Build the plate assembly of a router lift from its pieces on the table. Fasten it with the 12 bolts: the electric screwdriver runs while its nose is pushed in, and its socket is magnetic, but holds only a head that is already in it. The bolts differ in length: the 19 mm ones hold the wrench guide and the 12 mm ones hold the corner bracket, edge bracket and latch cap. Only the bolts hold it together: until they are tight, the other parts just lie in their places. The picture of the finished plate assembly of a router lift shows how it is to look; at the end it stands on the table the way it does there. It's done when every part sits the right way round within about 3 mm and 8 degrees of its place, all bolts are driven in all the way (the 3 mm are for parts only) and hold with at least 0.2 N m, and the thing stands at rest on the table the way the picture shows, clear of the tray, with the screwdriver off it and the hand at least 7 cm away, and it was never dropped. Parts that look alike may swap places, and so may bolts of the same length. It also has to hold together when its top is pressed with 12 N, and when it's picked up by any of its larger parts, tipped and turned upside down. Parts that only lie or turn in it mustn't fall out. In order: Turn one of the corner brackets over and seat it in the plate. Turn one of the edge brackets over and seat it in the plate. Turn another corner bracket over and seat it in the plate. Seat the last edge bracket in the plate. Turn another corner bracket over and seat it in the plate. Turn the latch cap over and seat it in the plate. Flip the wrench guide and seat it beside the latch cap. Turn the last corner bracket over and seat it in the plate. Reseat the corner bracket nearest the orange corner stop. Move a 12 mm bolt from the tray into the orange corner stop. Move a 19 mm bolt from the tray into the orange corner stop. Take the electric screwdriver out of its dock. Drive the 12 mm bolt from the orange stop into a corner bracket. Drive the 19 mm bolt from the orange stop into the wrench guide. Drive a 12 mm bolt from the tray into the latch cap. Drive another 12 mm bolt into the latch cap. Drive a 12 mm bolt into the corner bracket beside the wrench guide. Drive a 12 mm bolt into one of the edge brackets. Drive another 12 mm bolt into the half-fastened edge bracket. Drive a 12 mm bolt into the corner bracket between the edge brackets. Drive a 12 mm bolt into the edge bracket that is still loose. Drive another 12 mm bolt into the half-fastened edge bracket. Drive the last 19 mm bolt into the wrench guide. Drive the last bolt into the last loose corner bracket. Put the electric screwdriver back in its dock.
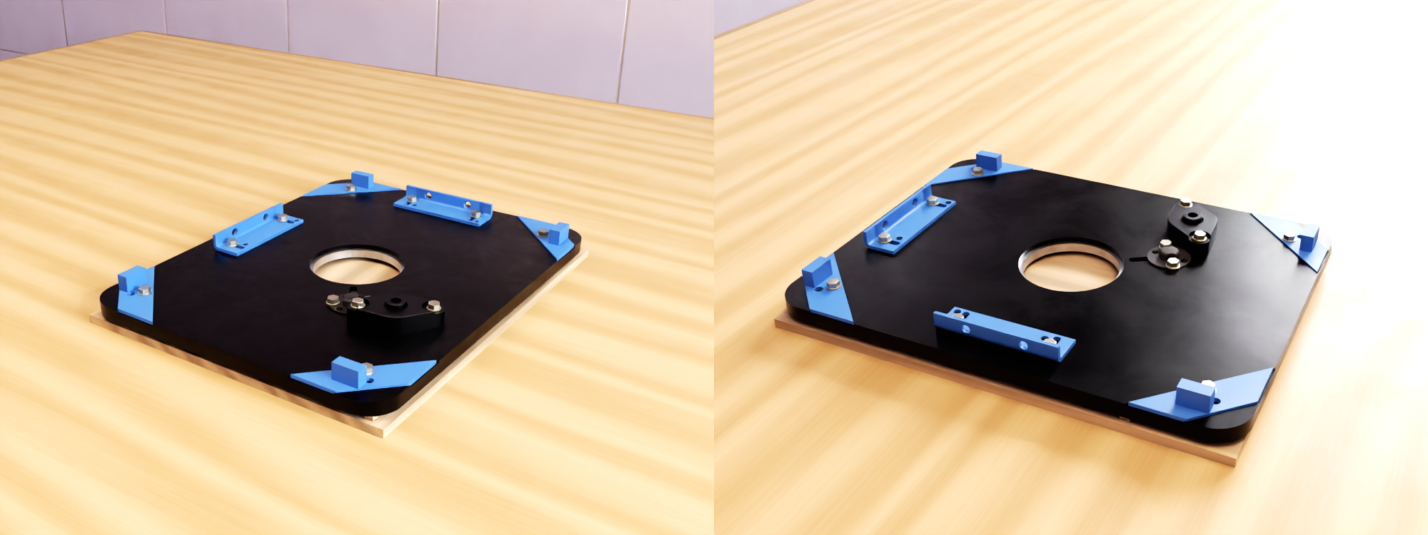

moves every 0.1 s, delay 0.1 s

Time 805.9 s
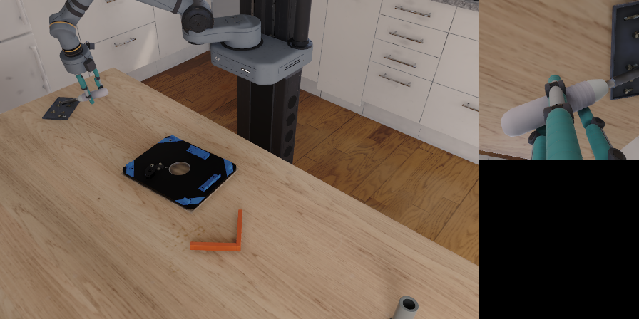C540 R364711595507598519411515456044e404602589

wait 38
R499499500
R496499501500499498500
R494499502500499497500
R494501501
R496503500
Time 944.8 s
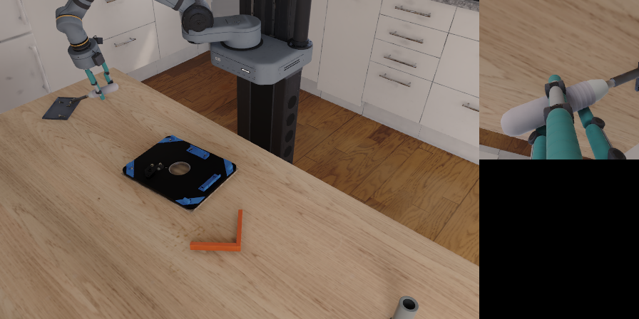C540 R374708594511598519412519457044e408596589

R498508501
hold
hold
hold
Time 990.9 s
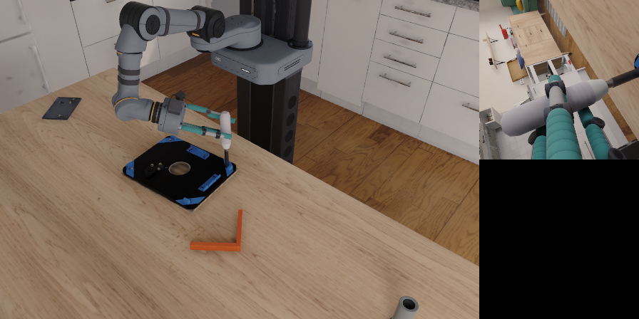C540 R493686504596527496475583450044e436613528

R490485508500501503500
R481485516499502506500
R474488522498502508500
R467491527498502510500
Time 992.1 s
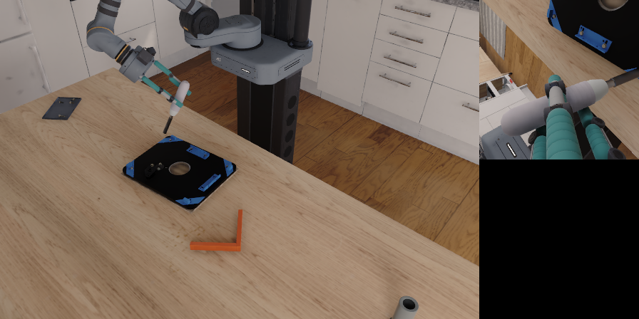C540 R451680539572568486435558451044e428583569

R459502532501500513500
R458501534501500513500
R457501535502500513500
R458501536504500512500
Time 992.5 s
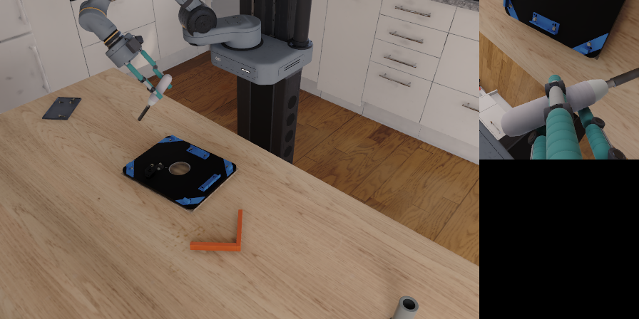C540 R433681554557581487425545452044e429579581

R458501535505500512500
R458501535505500512500
R459500536505499512500
R459501536506499512500
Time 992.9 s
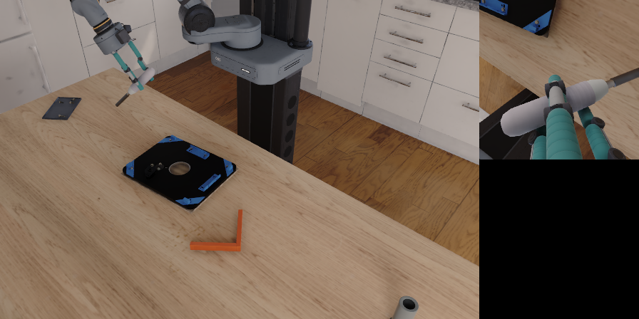C540 R415681570542590493418535455044e428578589

R459502535506500511500
R458506533506500511500
R460511531506499510500
R462519529507499509500
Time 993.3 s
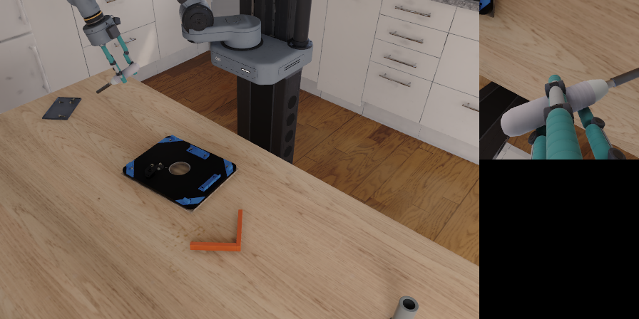C540 R400683583530596500414527457044e426578593

R465527528507499508500
R467531527507499508500
R469532526507499507500
R472531524506499507500
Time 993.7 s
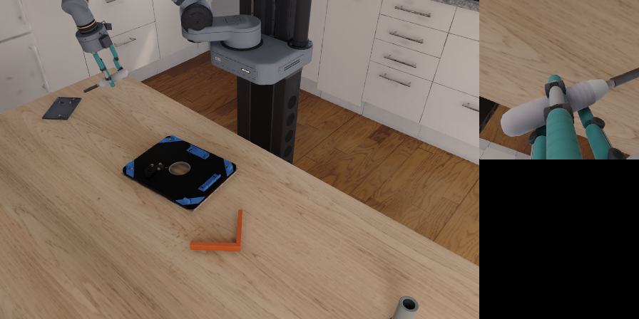C540 R384696596519598512411522459044e415587595

R476529521505499506500
R481524515504499505500
R487519510503500504500
R493513505
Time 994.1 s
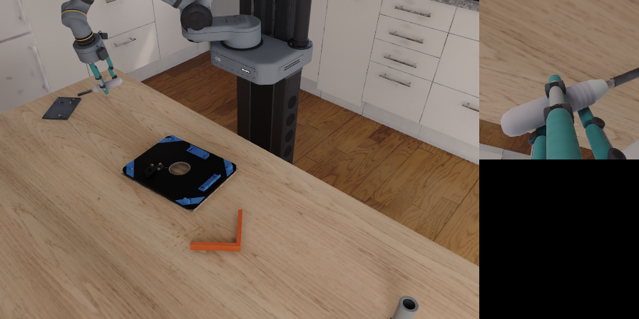C540 R375707604512598518410519460044e408594596

R498508501
R500504500
hold
hold
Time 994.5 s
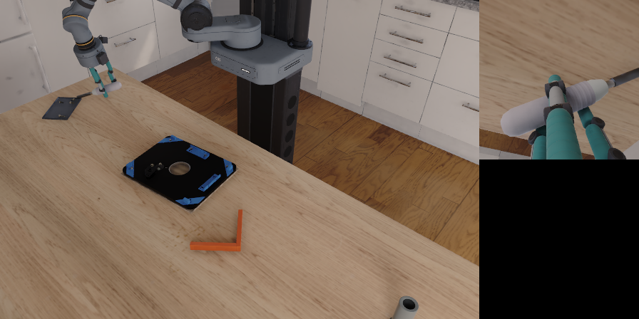C540 R375710604511598519410518460044e407595596

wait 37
R498499500500499499500
R495499501500499498500
R494500502500499497500
R495502501
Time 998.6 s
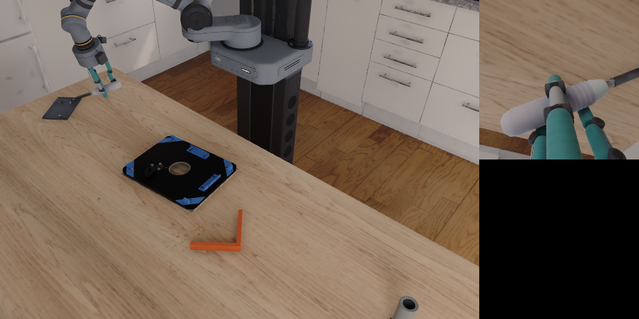C540 R374710604513597519411520459044e406597596

R496503500
R499503500
R500502500
hold
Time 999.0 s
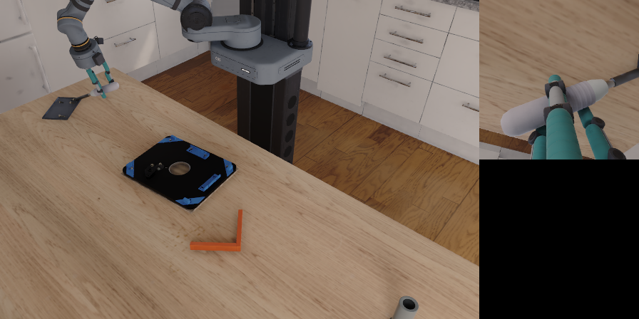C540 R372711605514597519411521459044e404599597

hold
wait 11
R500499501
R500498503500498499500
R499496506500495499500
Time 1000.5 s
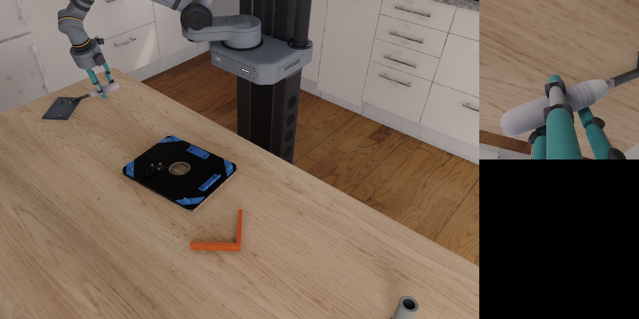C540 R372711605514597519412521458044e405599597

R497497505500496500500
R496498503
R496499501
R495499500
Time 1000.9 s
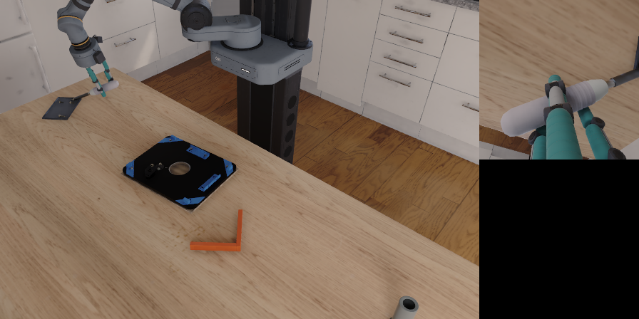C540 R371711607514597520414521455044e404599598

R494499500
R495499500
R495499500
R495499500
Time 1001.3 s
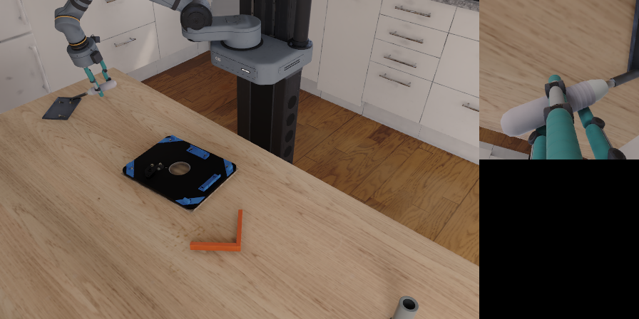C540 R369710607514597520413521455044e403601598

R495499500
R495499501
R495499501
R495499500
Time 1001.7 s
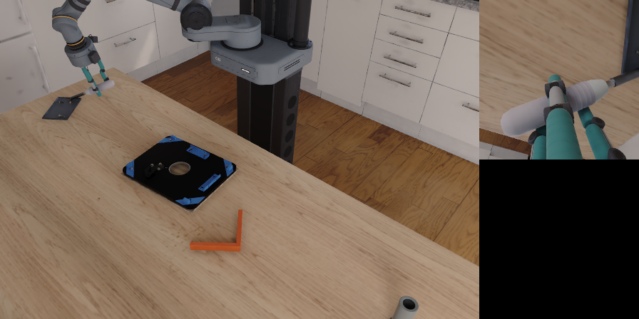C540 R366710607514597520413521455044e402602598

R495499500
R495499500
R495500500
R495500501
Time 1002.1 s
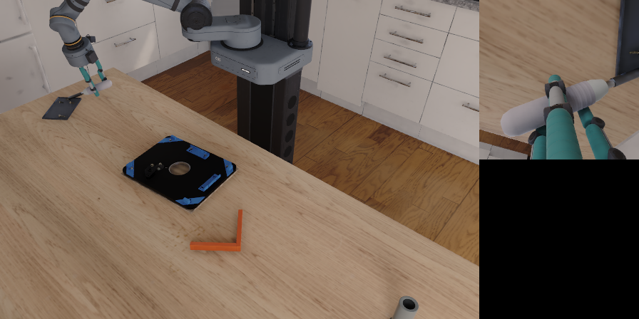C540 R364710607514597520413521455044e402604598

R495499501
R495499501
R495499500
R495499500
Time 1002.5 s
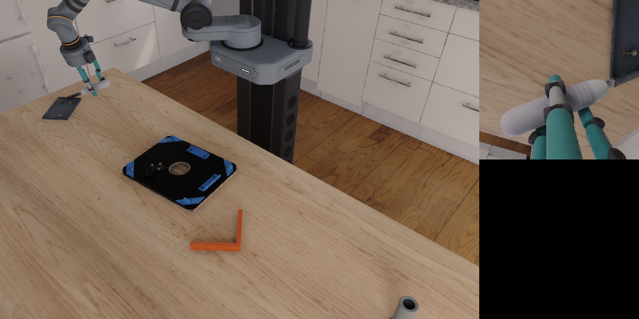C540 R362711608514597520413521455044e401606599

R494499500
R495499501
R495499500
R495499500
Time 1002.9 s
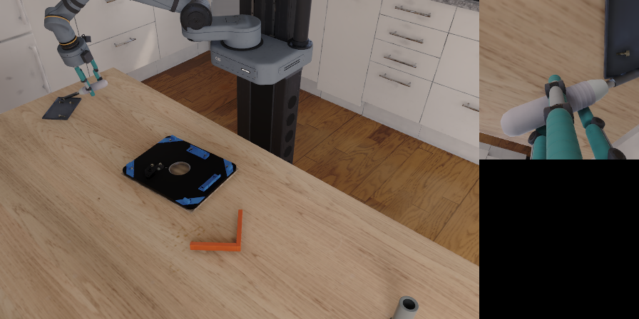C540 R360710608514597520413521455044e400607599

R494499500
R495499501
hold
hold
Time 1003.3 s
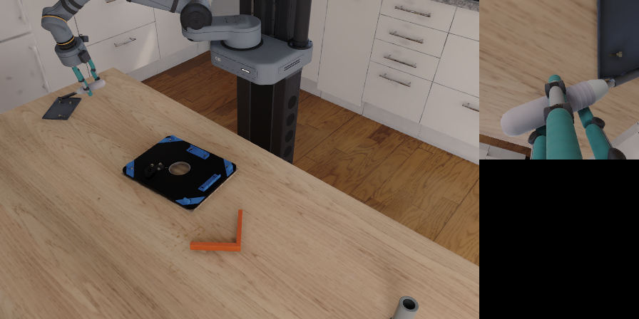C540 R358710608514597520413521455044e399609599

R502500499
R503500499
R503500500
hold
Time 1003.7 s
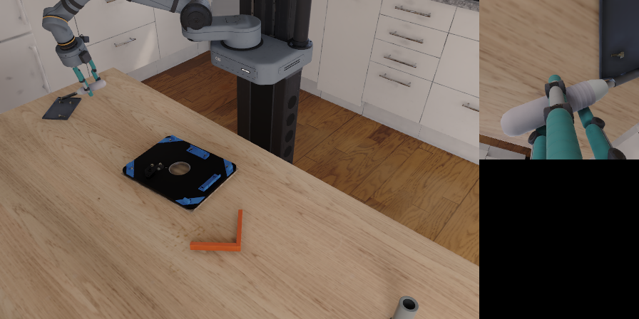C540 R359711608513597520413521455044e399608599

hold
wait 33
R500498498
R500498497500501500500
R499499498500501501500
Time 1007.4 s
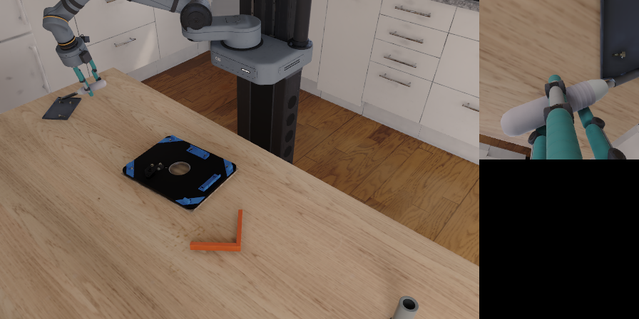C540 R359711608514597520413521455044e399608599

R498501500500501502500
R498502500500500503500
R499503500500500504500
R499503499500500504500
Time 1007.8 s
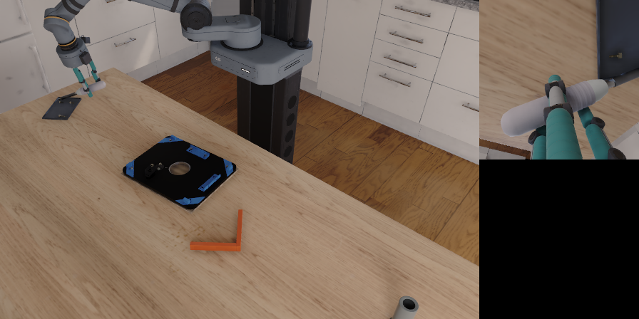C540 R358712607510598520412518456044e400607598

R498502500500500503500
R497501501500500502500
R496500501
R498500501
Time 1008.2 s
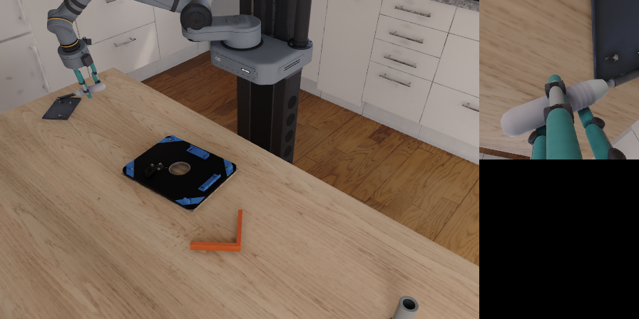C540 R357713607507598520412515456044e400606598

hold
R499501500
R499502500
hold
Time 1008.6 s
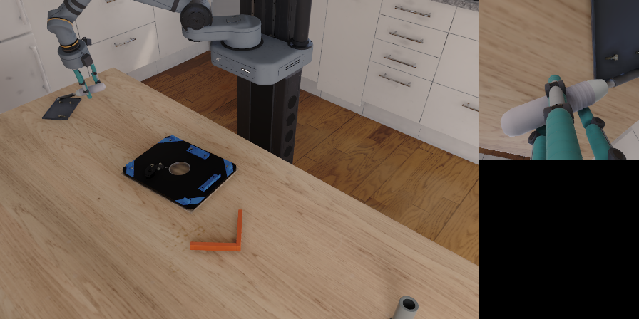C540 R357713607507598520412515456044e400607598

hold
hold
hold
hold
hold
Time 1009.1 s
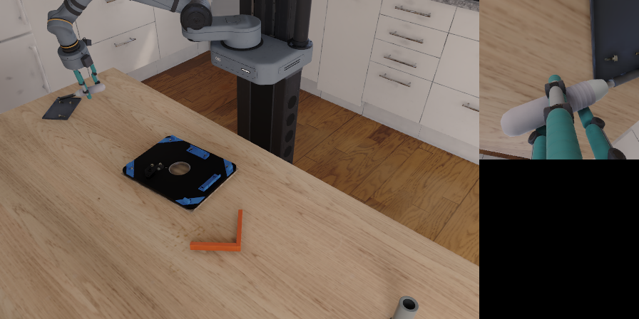C540 R357713607507598520412515456044e400607598

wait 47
R501498500
R502497499
R504494498
R506489497
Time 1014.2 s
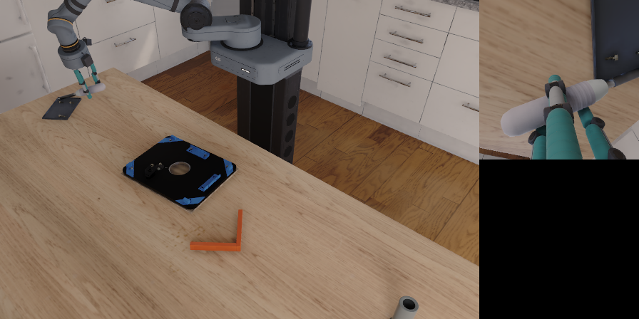C540 R358712607507598520412515456044e401606598

R511485494498501499500
R517482488496502499500
R524483481494503498500
R530485473492504497500
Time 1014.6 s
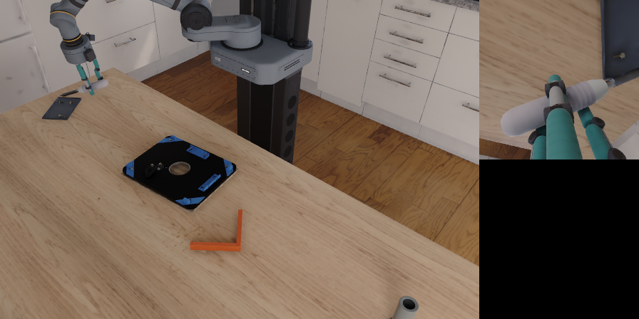C540 R365706602508599514411514457044e406597597

R534488468490505496500
R537490464489505496500
R538490463489505495500
R540490462489505495500
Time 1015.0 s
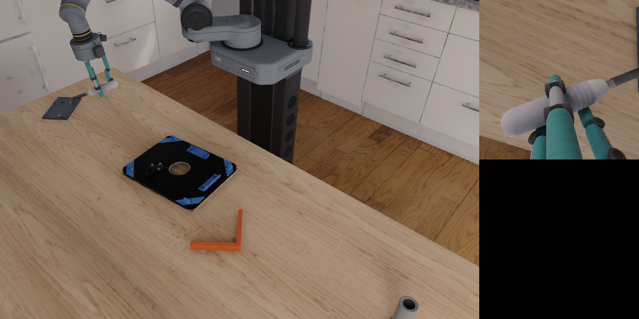C540 R380701587514599499408512462044e413589596

R540490463489505494500
R540491464490506493500
R540491464490506492500
R540491463490505491500
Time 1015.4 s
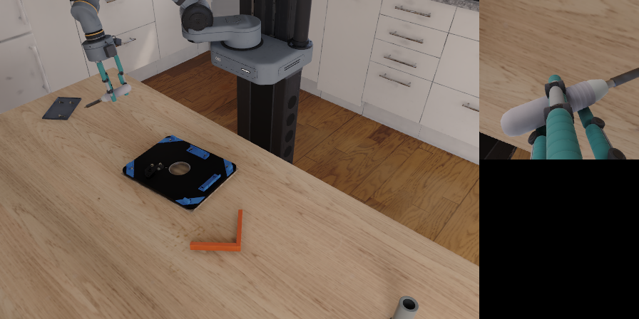C540 R397698572521596483407515467044e420583593

R541491463491504490500
R540490464491504490500
R540490464491505490500
R538490464492505490500
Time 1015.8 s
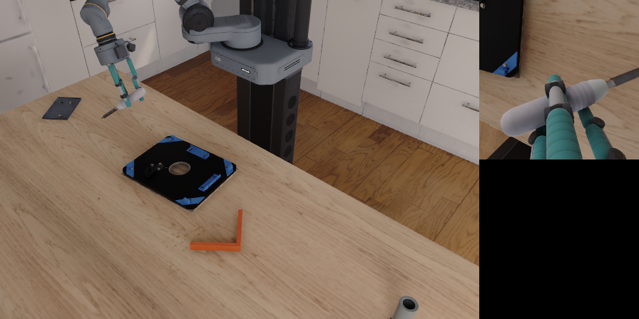C540 R414694556532589469407523471044e424580589

R539491464492504489500
R539491464493503488500
R539491464494503487500
R540491464494503487500
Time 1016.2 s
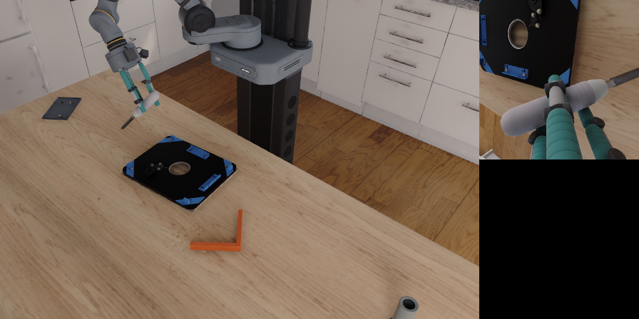C540 R430690541544579459411536473044e426581582

R540490465494503487500
R539488465495503487500
R539488465496502486500
R540489464496502486500
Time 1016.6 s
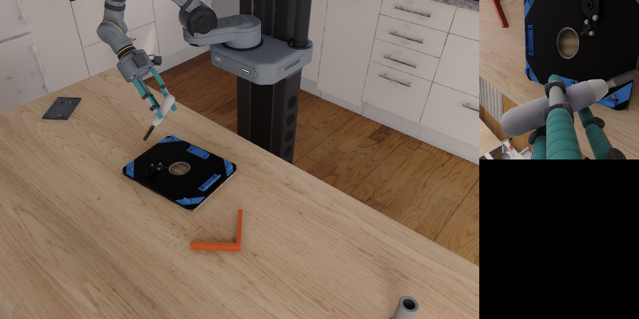C540 R447686525557567452418550473044e427583573

R540489464496501485500
R540489466497501485500
R540490465498501485500
R540490465499500485500
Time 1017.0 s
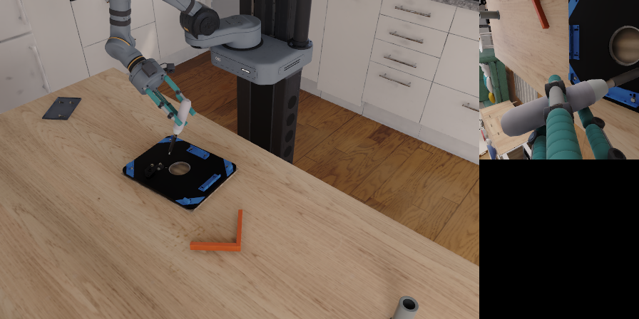C540 R464682510569551448430566472044e428588560

R539489465499499484500
R538489466499499485500
R533493469499500487500
R528497475499500489500
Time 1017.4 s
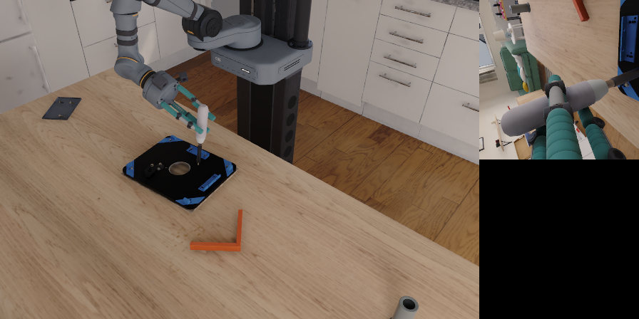C540 R480678496579535449446579471044e432595544

R519502483500500492500
R511506490500500495500
R504507496
R502505499
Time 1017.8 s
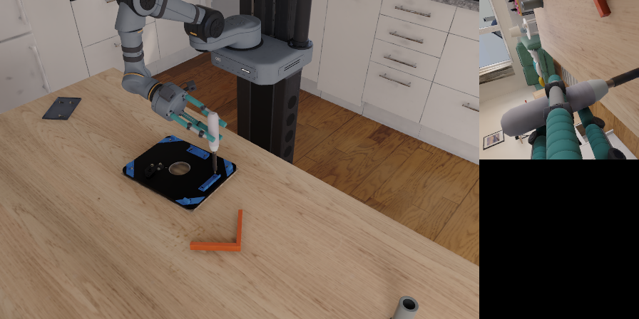C540 R486680491582528449453583470044e433602537

R500503499500500500500
R500501500
hold
hold
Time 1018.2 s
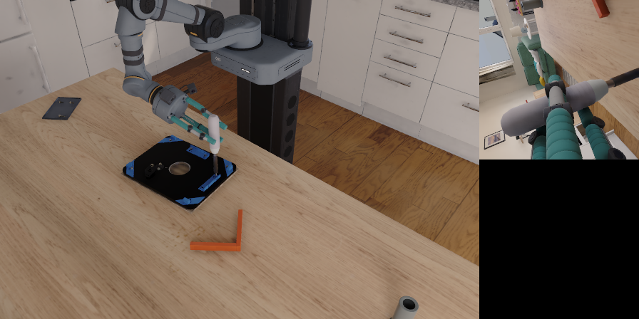C540 R486681490582528449453583470044e433602537

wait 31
R500500500
R500502500
R500504500
R500504500
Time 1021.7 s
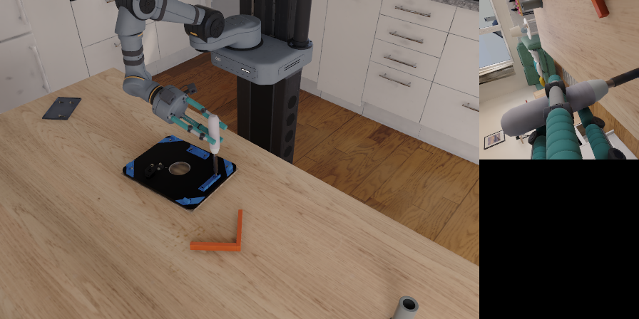C540 R486681490582528449453583470044e433603537

R500502500
R500501500
R500502500
R499502500
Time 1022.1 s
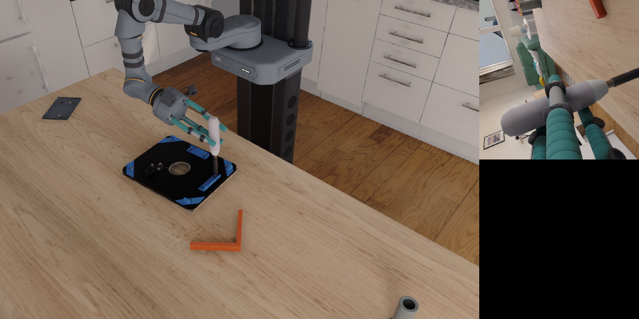C540 R486683490582528449453583470044e432604536

R499501501
R500501501
hold
R500502500
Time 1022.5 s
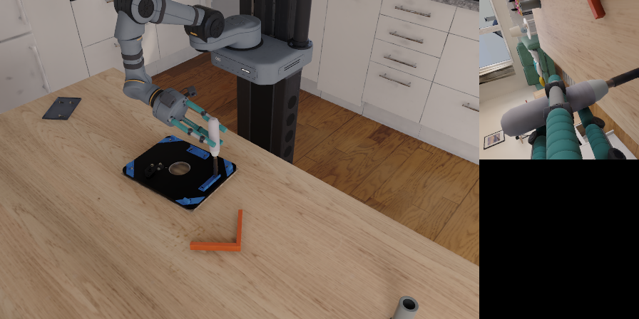C540 R486684491582528449453583470044e432605536

R500502500
R500502500
R500502500
R500503500
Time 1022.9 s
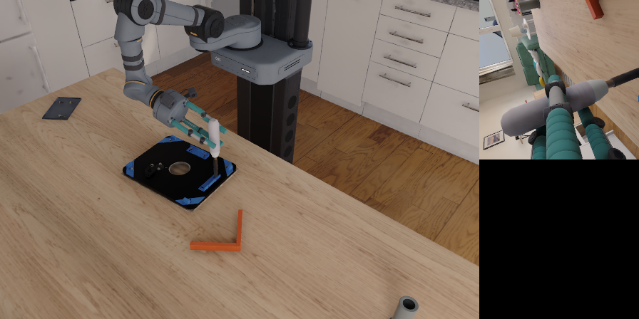C540 R486685490582528449453583470044e432606535

R500503500
R500499500
hold
hold
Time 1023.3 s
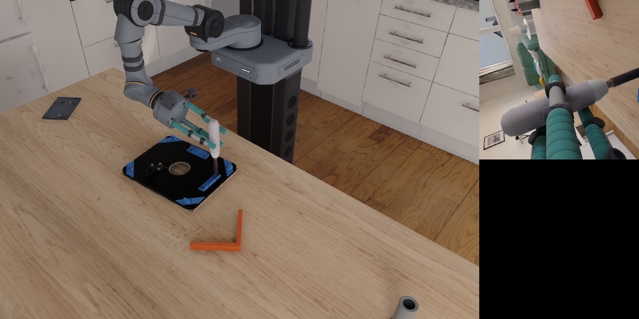C540 R486685490582528449453583470044e432606535

hold
hold
hold
hold
R500500500
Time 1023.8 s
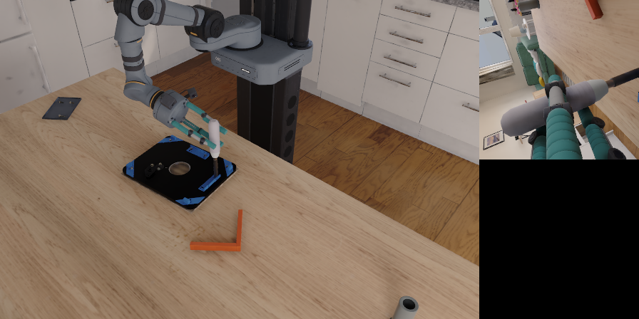C540 R486685490582528449453583470044e432606535

R500502501
R500505501
R500506500
hold
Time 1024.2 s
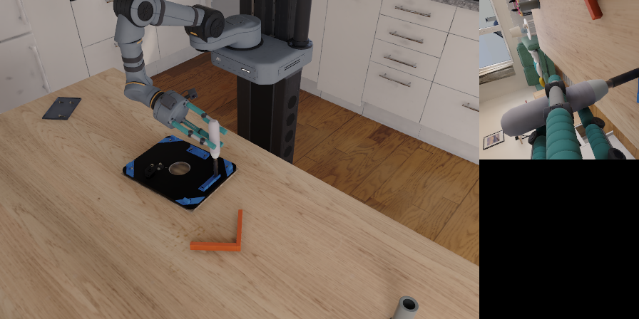C540 R486686491581527449453583470044e431607535

R500504500500500500500
hold
hold
R500504500
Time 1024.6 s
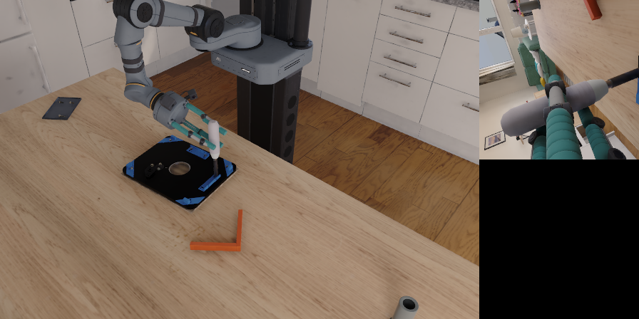C540 R486686491582527449454583470044e431608535

R501505500
hold
hold
hold
